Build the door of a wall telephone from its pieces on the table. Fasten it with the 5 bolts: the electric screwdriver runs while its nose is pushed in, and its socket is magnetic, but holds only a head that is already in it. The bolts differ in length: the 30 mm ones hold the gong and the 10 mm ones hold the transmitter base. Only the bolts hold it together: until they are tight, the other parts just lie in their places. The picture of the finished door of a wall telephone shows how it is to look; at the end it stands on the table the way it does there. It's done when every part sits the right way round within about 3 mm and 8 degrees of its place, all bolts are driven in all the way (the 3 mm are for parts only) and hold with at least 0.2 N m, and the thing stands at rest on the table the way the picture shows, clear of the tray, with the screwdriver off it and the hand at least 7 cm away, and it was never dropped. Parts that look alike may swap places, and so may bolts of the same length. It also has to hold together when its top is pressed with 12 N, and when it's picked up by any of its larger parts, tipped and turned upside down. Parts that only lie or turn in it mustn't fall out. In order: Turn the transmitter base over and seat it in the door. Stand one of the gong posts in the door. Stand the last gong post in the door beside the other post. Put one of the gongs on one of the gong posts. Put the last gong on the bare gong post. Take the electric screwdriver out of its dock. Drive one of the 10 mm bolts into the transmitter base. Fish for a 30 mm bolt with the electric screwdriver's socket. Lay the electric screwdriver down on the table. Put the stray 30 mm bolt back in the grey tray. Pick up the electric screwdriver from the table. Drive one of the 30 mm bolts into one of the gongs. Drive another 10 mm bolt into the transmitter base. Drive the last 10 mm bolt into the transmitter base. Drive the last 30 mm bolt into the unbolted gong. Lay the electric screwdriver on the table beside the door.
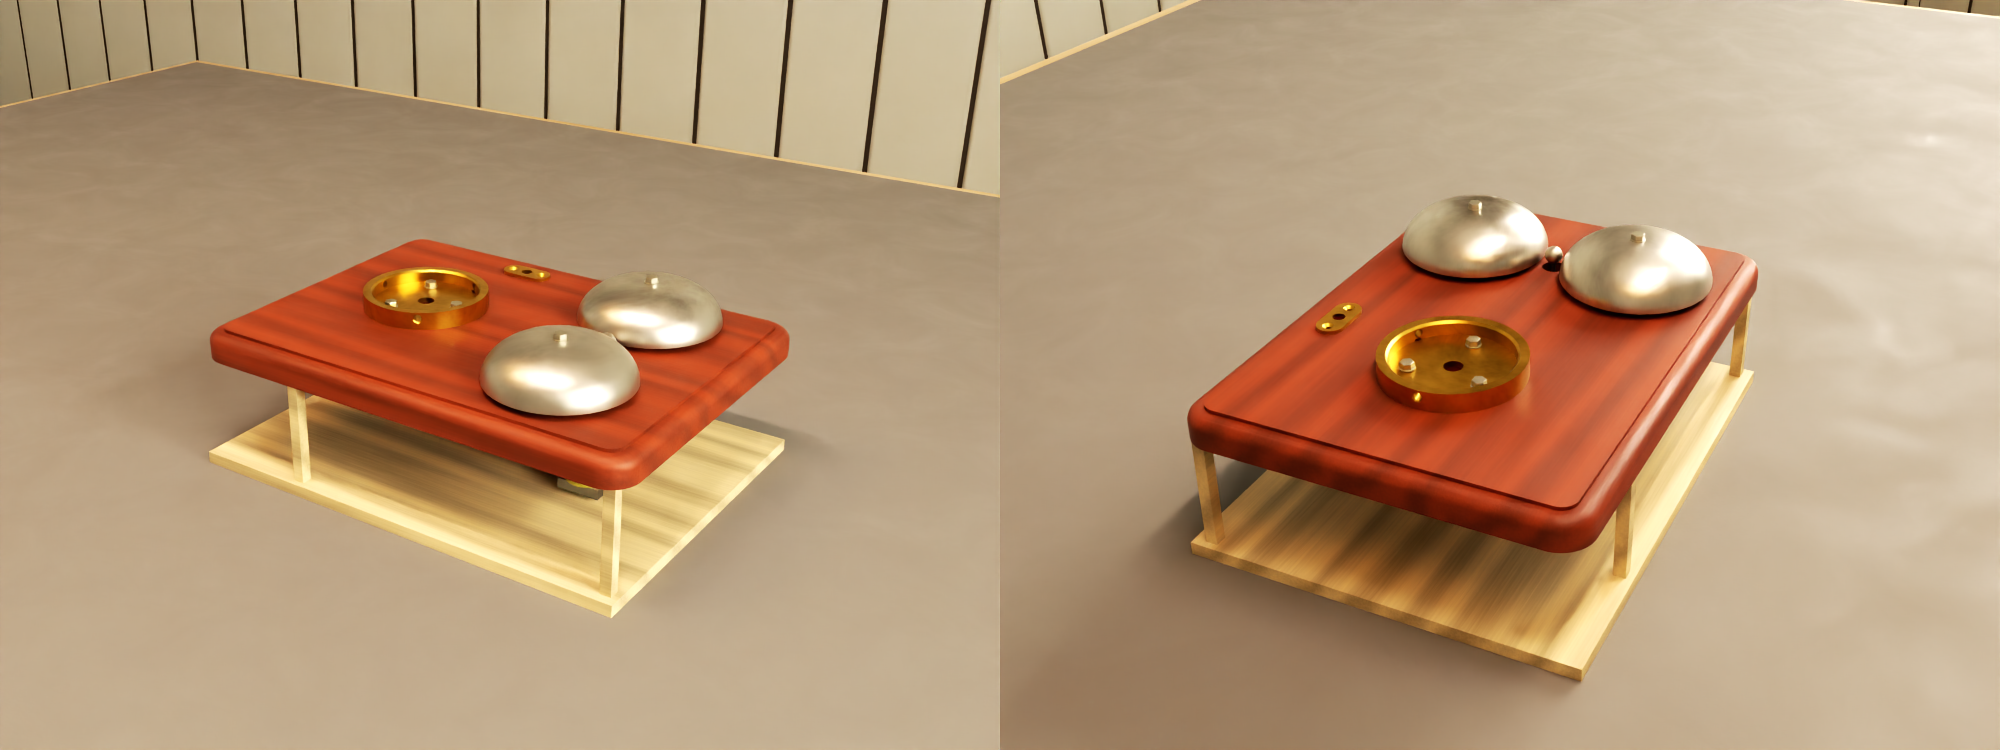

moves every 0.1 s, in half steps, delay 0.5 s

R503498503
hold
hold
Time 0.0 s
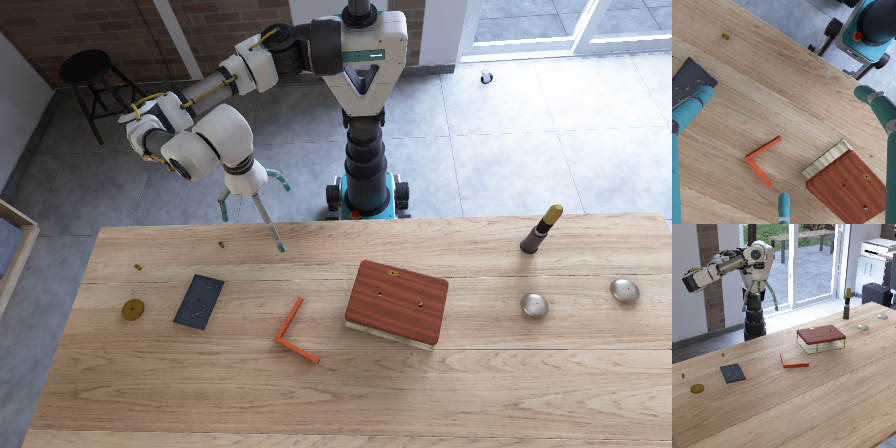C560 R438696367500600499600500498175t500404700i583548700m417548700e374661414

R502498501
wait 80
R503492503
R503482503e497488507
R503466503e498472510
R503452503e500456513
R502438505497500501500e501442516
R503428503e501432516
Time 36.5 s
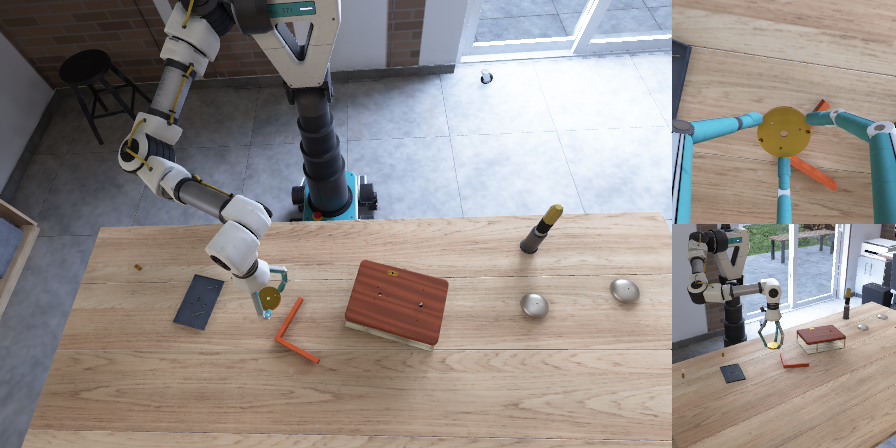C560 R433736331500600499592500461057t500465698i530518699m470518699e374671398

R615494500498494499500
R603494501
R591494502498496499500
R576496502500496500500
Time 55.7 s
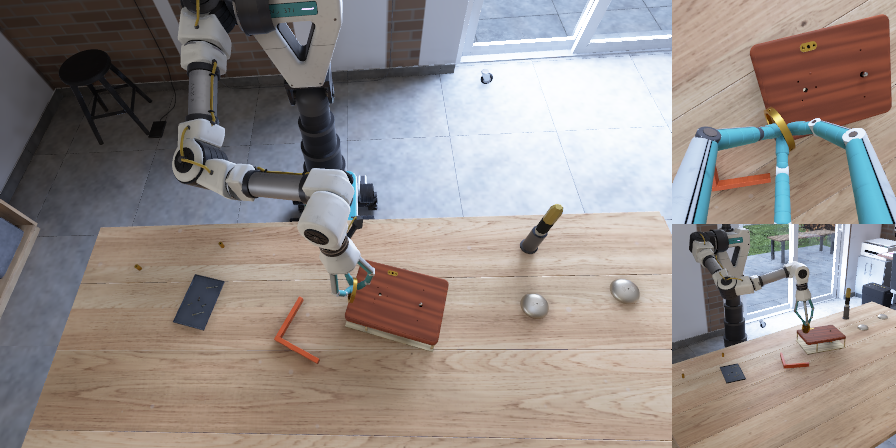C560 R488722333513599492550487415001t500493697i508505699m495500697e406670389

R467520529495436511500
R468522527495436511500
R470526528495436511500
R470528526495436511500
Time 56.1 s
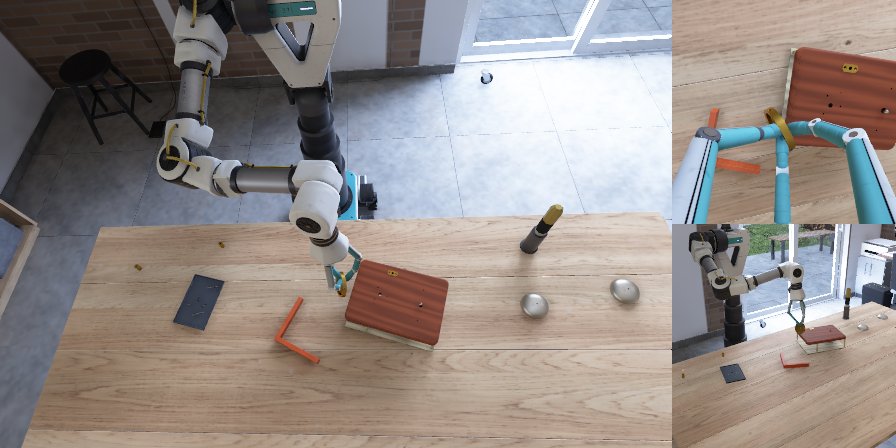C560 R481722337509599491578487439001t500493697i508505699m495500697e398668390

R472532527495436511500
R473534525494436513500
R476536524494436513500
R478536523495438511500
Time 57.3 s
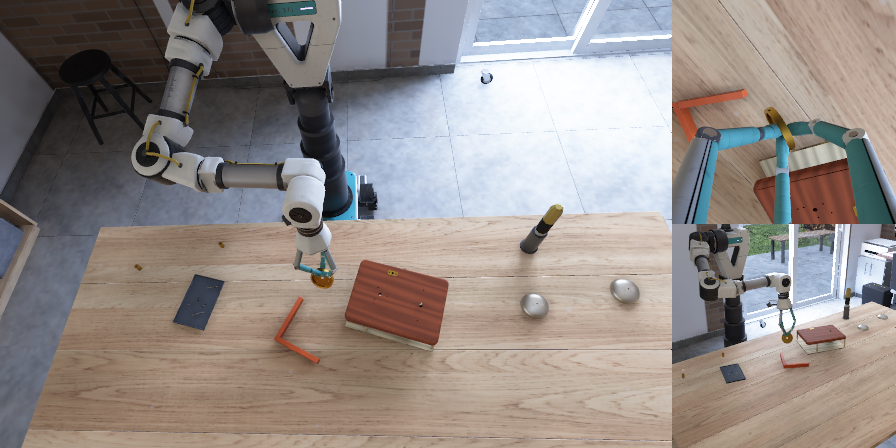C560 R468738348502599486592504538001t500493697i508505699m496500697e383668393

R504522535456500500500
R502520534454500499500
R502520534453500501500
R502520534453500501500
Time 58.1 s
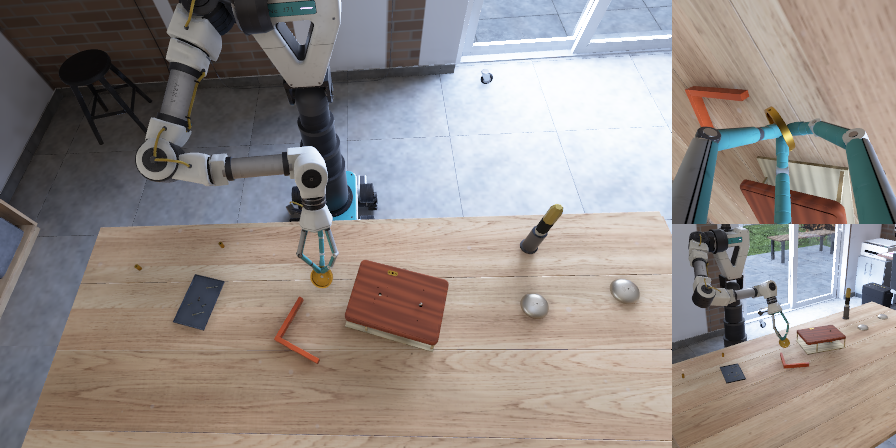C560 R467747355500586449588524542001t500493697i508505699m496500697e377677400

R503506512485500500500
hold
hold
hold
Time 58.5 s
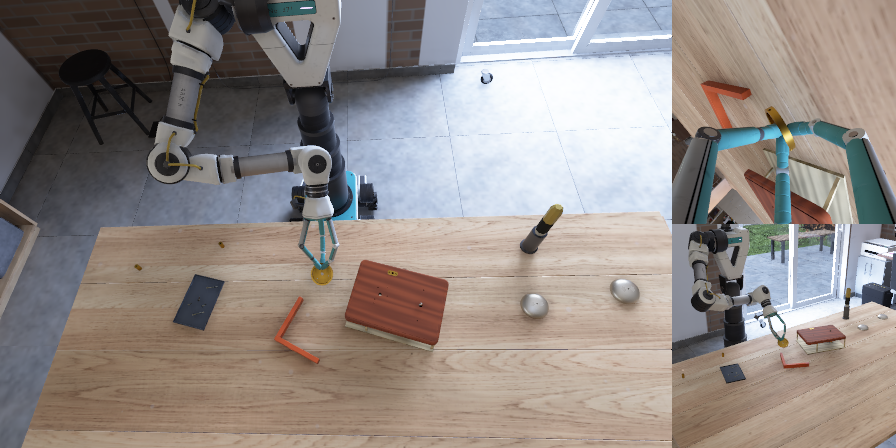C560 R467750358500572431587534535001t500493697i508505699m496500697e378685405

hold
hold
R502498501t500506498i490493496m509497497
R502500501497500501500t500502500i496497499m503499499
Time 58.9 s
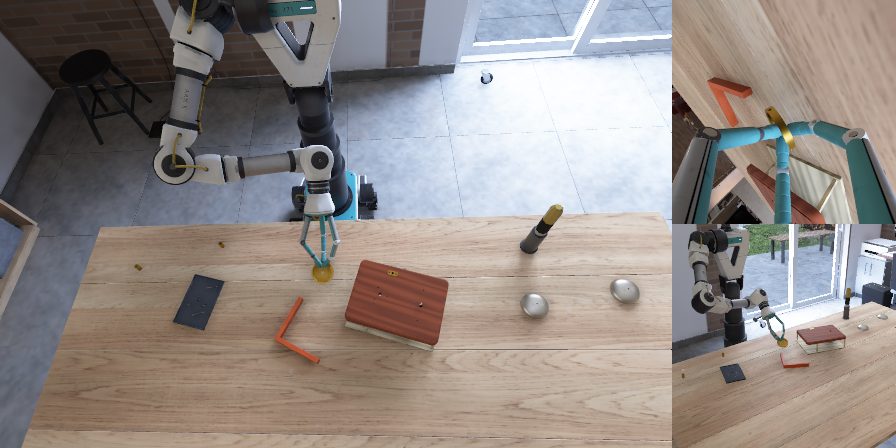C560 R467750360500566425587536532001t500493697i508505699m496500697e379688407

R502502501t500499500i501500500m499500500
R502506501496500500500t500499500i501501500m499500500
R502508501t500501499i498499499m501500499
R501510503t500501499i498499499m501500499
Rt500498500i500500499m498501500
R501504507t500490501i506504499m490506501
R501500512t500483502i513508500m485510502e497498497
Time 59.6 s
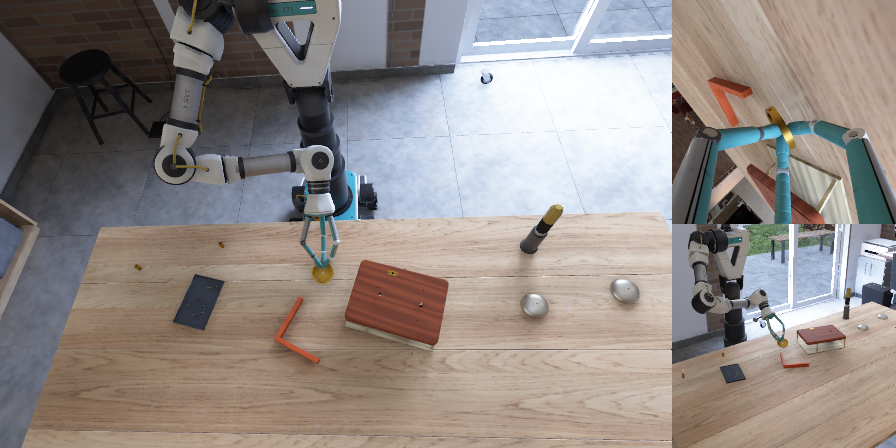C560 R467751360500566425587537532003t500492698i510505699m495501698e380689408

R500500513t500484502i516509500m485511502
R501496516t500498501i506503500m497504501
R501492516502500501500t500498500i504502499m497503500
R502490519504500500500t500496500i504502500m496502500
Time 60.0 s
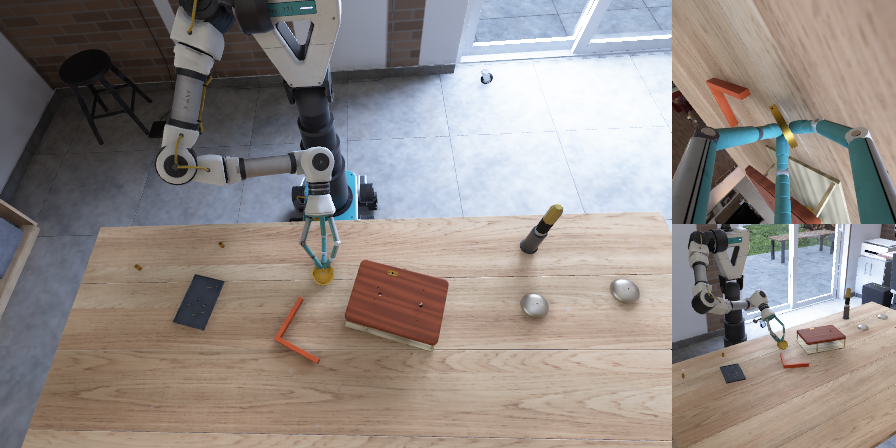C560 R467752360500565424588537531007t500491697i512507699m494501697e380689408

R501490516506500501500t500492500i503501500m493504500
R502490514i500500501
hold
R502494505502500501500i498499500
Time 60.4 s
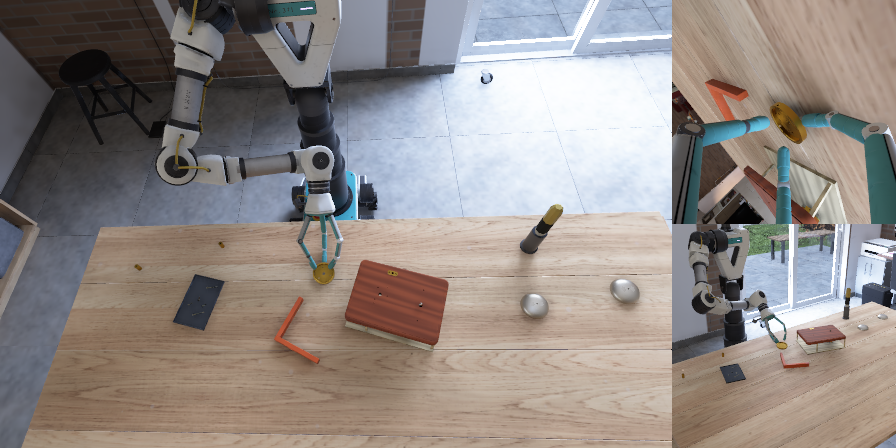C560 R467753361500565424587537531041t500475700i527515699m478512700e380690408

hold
hold
hold
hold
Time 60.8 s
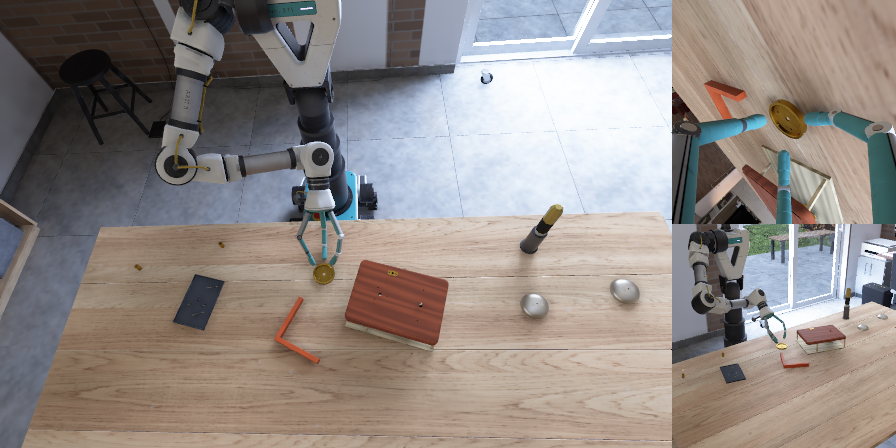C560 R467751364500567425587536532051t500469700i529516699m473515700e380690408

Rt500499500
R502496501503500499500t500494500i505503500m495503500
R502494501504500500500t500488500i510506500m490506500
R503488499512500499500t500487500i512507500m488507500
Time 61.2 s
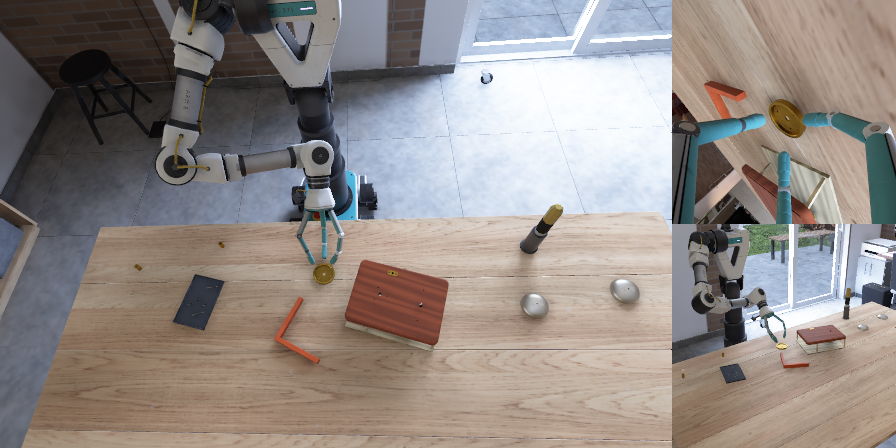C560 R467751364500567426587536533050t500469700i527516699m473516700e380689408

R503484499520500500500
R502480492530500501500
R501478487541500501500m499500500
R501478478551500499500t500495500i504502500m496502500
R502480472560500499500
R502486468564500499500t500497500i503502500
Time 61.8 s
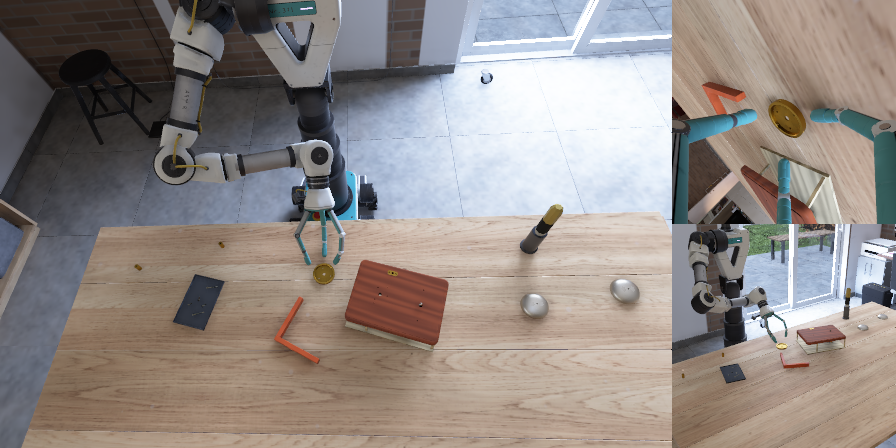C560 R467750364500570429588535534075t500456700i538522699m462522700e379689408

R503490464569500499500m499501500e511442461
R504494467564500499500
R504496471556500497500
R503496479545500498500
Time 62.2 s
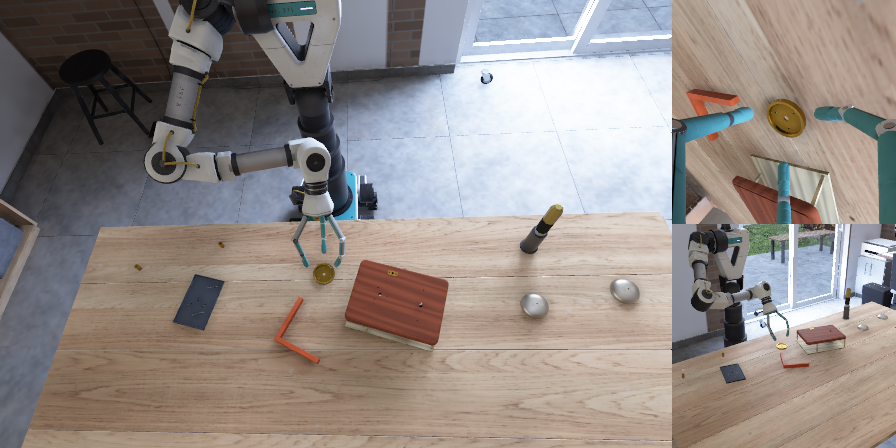C560 R467749363500582443587528540081t500453700i541523699m460523700e378684405

R502496486531500499500
R502496492520500500500
R502498496
hold
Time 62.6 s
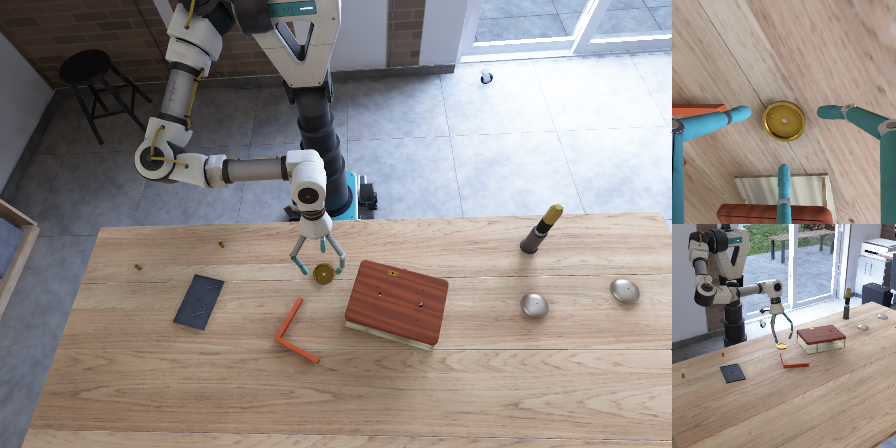C560 R467749359500598480588509547088t500450700i543525699m457525700e379675399

hold
hold
hold
hold
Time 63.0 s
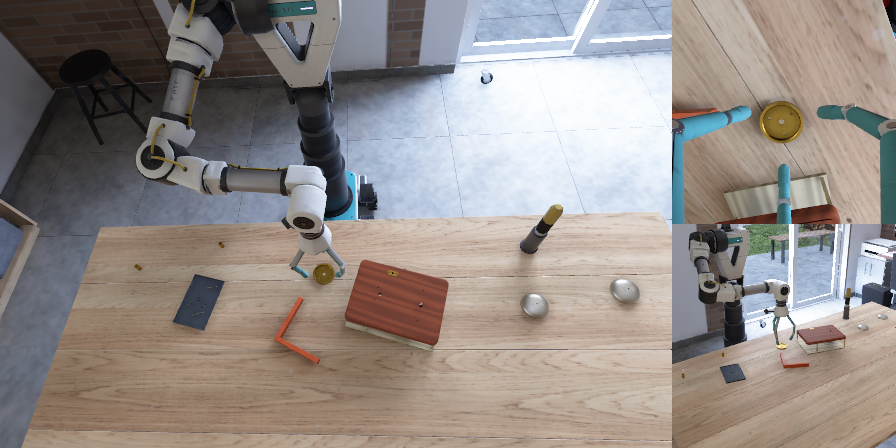C560 R467749357501600498588500548088t500450700i543525699m457525700e383672395

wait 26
R502502501t500505500i496497500m504497500
R501510498
R501522498t500505500i496498500m504498500
R502534496t500505500i494497500m506497500
R502538496t500506499i492496499m508496499
R501536498t500499500i500500501m500501500
R500530500t500497500i503502500m497502500
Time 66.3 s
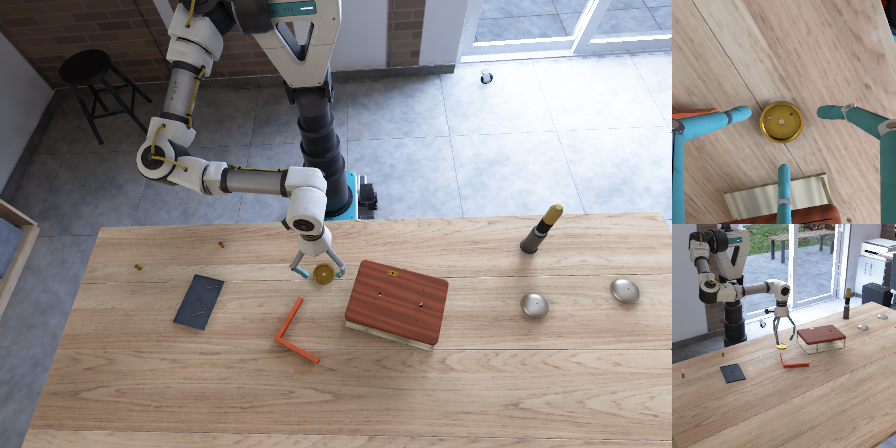C560 R467749357501600498588500548086t500451700i543525699m457525700e383672395

R502522501
R504514502
hold
hold
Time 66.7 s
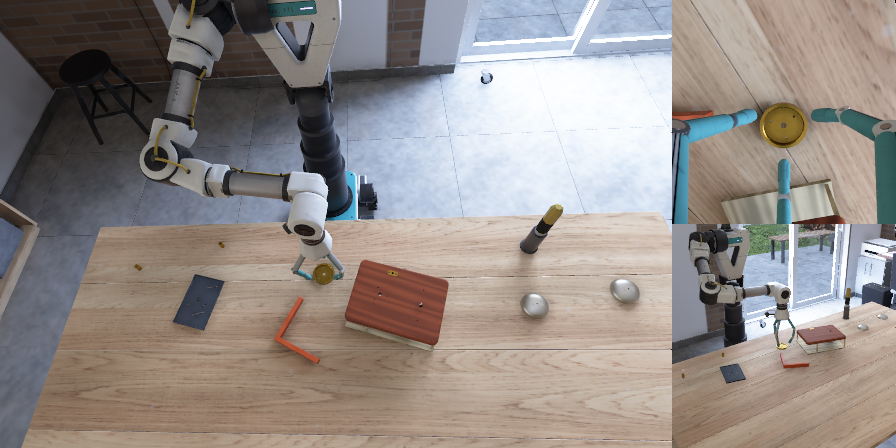C560 R467754356501600499588500548069t500458699i535520699m465520699e384674396

hold
Rm499500500
hold
Ri500500501
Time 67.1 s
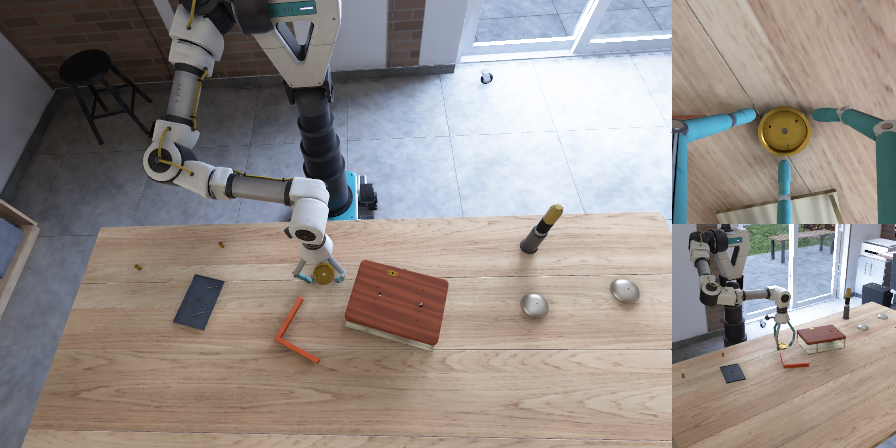C560 R467759356501600499588500548076t500456699i538522699m462522699e385676397

R501498503500500500500
Rt500501500i499500501m500500501
R502500501t500505500i496498500m504498500
R502500501
Rt500501500i498499500m502499500
Rt500506499i490494499m508495499
R502498501t500512498i482490497m515491497
Rt500516497i479488495m519489495
Rt500514498i481489496m518490496
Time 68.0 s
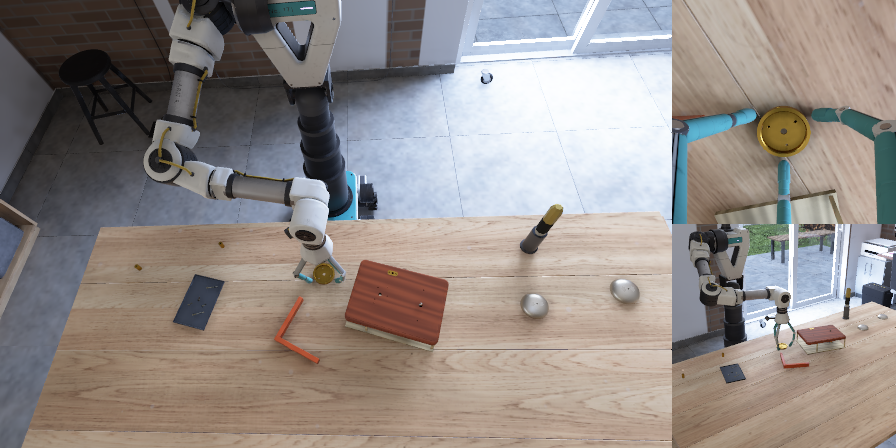C560 R467759356501600499588500548074t500457699i538522700m462522700e385676397

Rt500517497i478487495m521488495
R502498501t500516497i479488495
R502500501t500515497i480489495m519489495
Rt500513497i482489495m518490496
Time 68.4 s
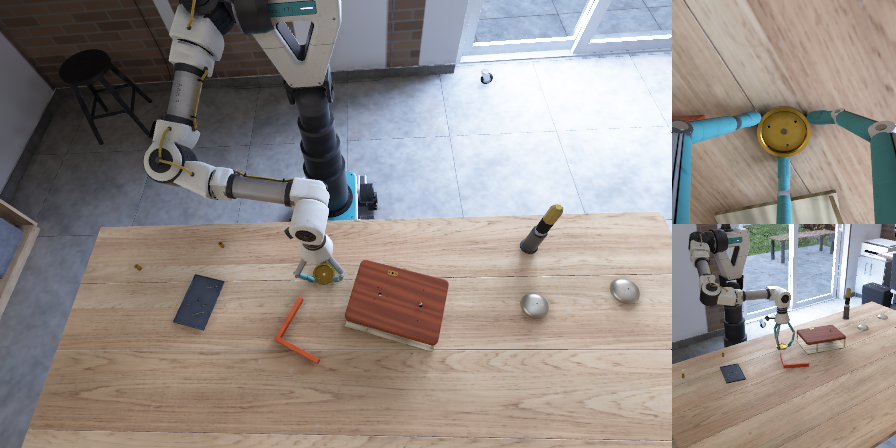C560 R467759356501600499588500548059t500464699i531518699m469518699e385676397

Ri482490496m517490496
Rt500512498i483490496m516490496
Rt500513498i482490496m517490496
Rt500515497i479488494m520488495
Rt500516497i478488494m521488495
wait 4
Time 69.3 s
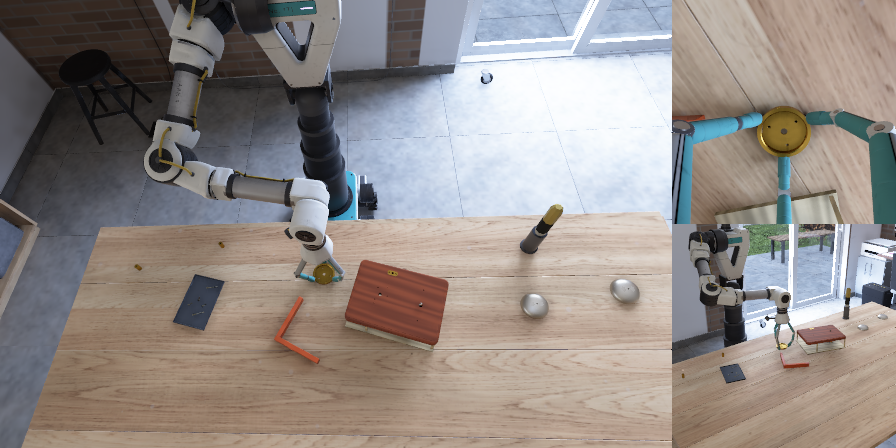C560 R467759356501600499588500548057t500465699i530518699m470518699e385676397

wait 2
Re503538521
R501496503
R501492503m521488494
R501484503i479487494
R502476501
R502472501
R502470501
R502476501i478488494
R501482503
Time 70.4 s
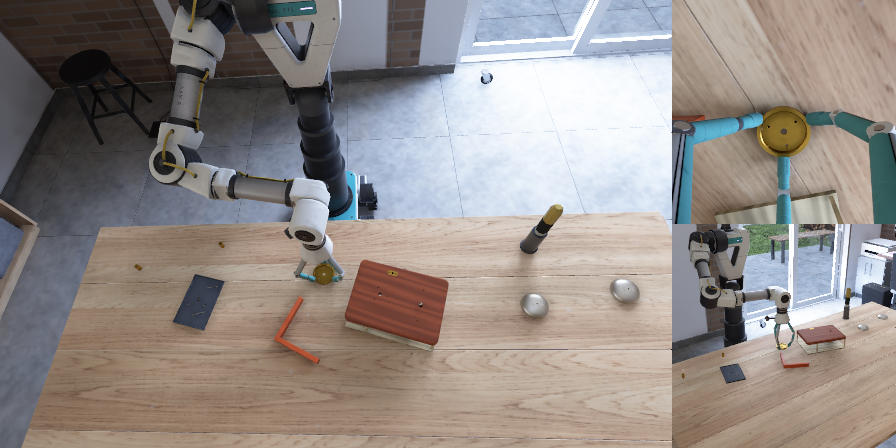C560 R467759356501600499588499548057t500466699i530518699m470517699e385680399

R501488503
hold
R502496501
hold
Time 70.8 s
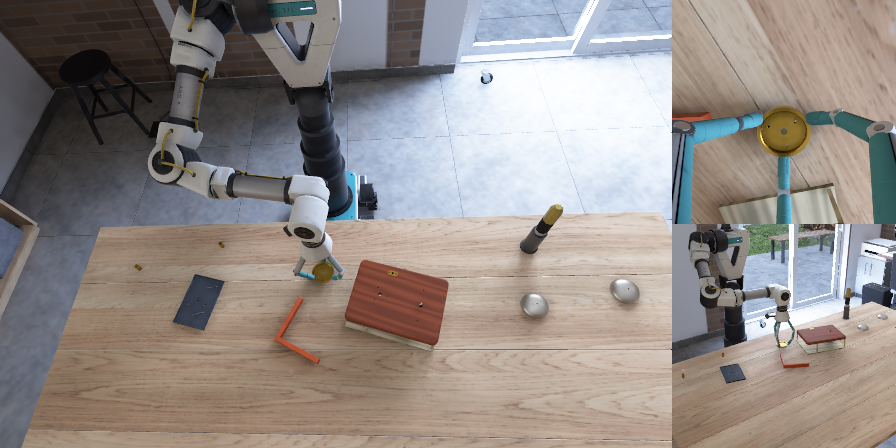C560 R467755356501600499588500548057t500466699i530517699m470517699e385679399

hold
hold
hold
hold
